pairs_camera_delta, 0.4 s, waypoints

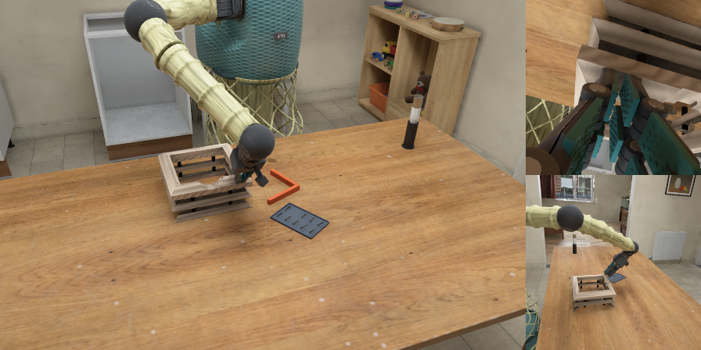R -67 -4 1274, -23 32 92, -94 18 -30, 6. Base. Camera 816, 1 -84 -54

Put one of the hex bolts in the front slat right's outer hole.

position x=-1 y=+3 z=+5 rotation rx=+0.1 ry=+0.0 rz=+0.0 grip=-1 | base forward=+0 left=+0 turn_left=+0.0
